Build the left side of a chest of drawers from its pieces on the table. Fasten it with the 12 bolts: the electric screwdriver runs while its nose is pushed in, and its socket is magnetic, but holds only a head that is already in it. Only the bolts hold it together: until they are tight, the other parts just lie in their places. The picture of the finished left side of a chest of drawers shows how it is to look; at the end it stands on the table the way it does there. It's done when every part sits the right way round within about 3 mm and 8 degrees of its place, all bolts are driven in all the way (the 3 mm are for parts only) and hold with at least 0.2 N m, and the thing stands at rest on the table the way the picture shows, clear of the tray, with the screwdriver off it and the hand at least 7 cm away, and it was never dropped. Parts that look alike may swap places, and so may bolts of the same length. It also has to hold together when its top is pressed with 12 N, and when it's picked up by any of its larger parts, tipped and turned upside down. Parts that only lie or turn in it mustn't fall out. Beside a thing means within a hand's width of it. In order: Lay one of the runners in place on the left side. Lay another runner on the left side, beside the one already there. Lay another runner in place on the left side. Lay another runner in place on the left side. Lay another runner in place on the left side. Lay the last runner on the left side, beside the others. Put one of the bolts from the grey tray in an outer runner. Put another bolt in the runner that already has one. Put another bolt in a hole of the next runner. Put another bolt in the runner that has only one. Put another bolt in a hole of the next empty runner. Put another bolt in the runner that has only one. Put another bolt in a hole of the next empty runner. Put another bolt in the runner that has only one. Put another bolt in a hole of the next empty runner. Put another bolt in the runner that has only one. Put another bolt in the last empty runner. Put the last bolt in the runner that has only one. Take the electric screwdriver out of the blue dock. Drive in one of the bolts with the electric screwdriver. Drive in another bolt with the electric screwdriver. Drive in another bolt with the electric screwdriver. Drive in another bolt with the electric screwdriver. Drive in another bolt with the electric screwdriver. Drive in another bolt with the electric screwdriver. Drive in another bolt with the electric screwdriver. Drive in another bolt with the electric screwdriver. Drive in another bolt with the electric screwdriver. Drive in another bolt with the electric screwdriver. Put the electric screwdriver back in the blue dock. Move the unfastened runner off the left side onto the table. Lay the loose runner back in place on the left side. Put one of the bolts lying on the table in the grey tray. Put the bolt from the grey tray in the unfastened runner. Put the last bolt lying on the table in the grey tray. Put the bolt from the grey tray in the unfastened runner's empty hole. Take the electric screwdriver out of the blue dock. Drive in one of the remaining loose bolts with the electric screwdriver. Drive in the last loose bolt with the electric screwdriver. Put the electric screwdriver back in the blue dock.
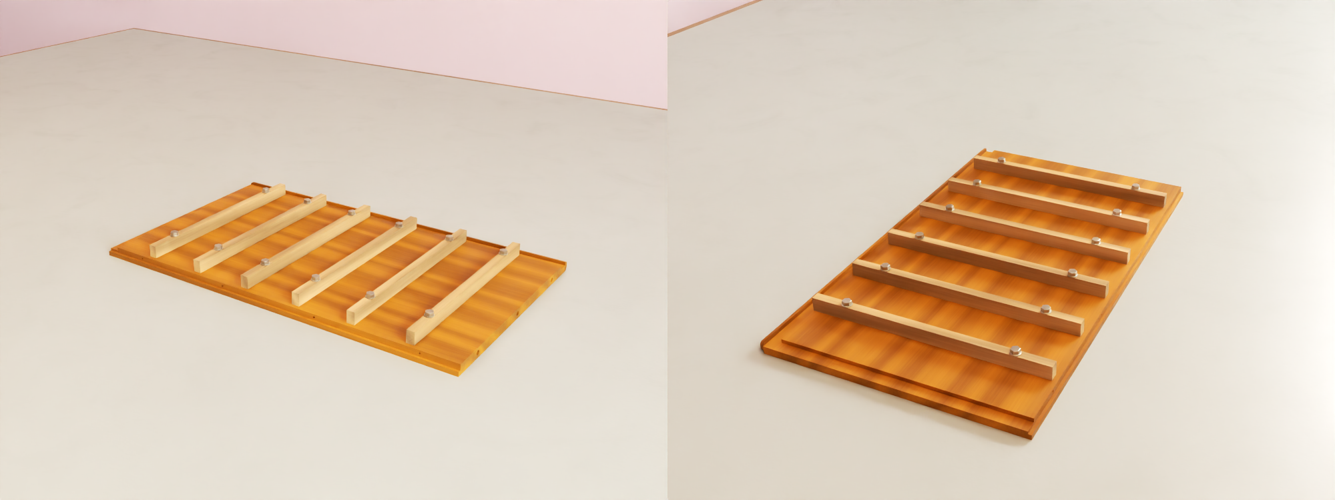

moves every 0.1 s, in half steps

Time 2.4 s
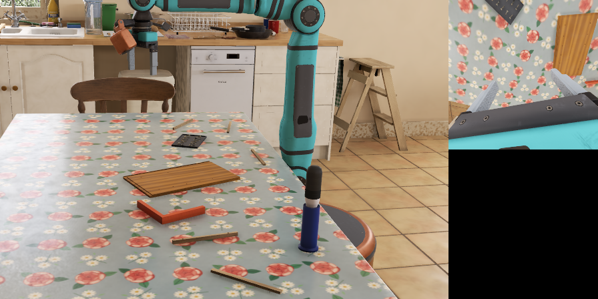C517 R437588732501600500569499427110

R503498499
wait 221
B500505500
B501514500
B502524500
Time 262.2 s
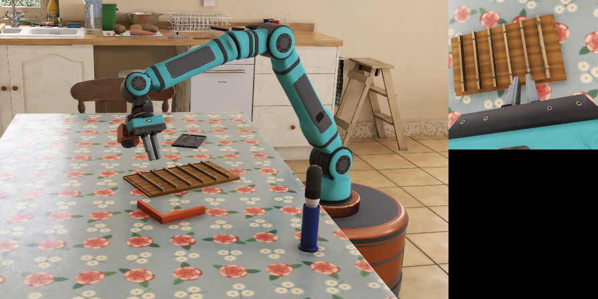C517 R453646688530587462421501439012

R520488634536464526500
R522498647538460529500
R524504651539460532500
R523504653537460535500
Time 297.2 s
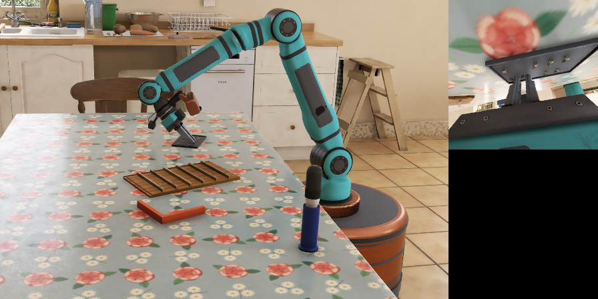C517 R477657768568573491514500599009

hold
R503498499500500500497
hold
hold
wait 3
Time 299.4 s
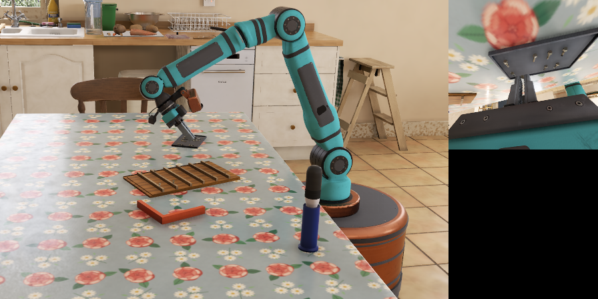C517 R477654767564576491515500599006

R491454411508522550500
R491468380512530555500
R491482363514536556500
R486488355516540556500
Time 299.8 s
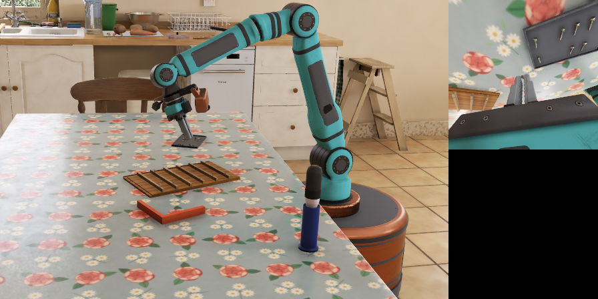C517 R474648749536593490531498595006

R484492354518540557500
R484490354519540555500
R486488355523538553500
R484486354526540552500
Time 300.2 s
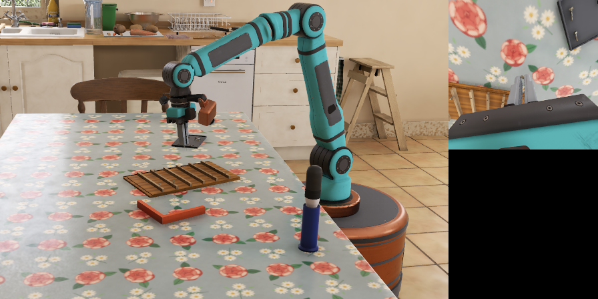C517 R472647729510599496549498587006

R483486356530540550500
R484482354532540549500
R488482357535538546500
R489484358537538545500
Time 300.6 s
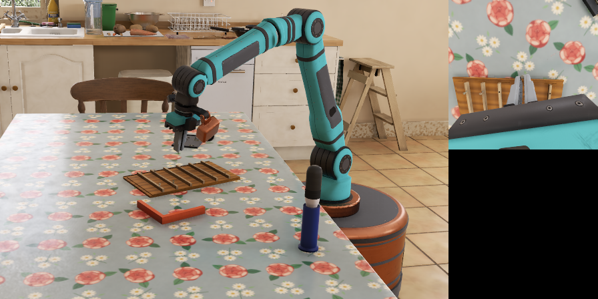C517 R468644704483597518569498573006

R491490366538538541500
R490496375537536538500
R488510404533530531500
R485526445523520520500
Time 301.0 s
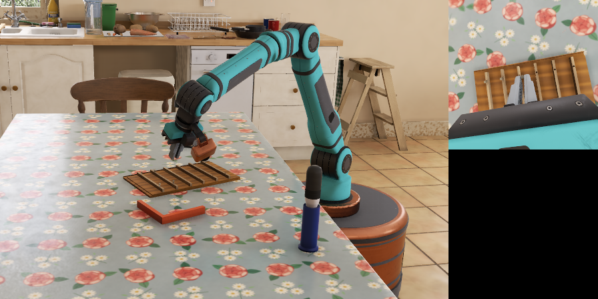C517 R466645685471586541581499558006

R488532482512510510500
hold
R497508505
hold
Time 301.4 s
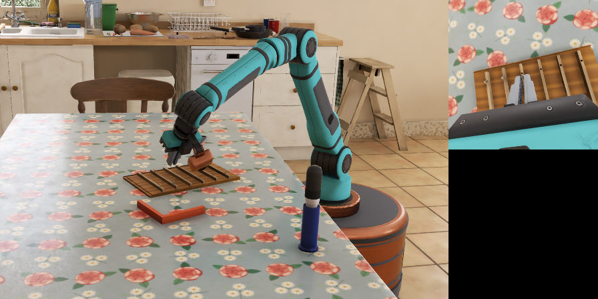C517 R465648684470584545583500556006

hold
hold
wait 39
R498498503
R495502508
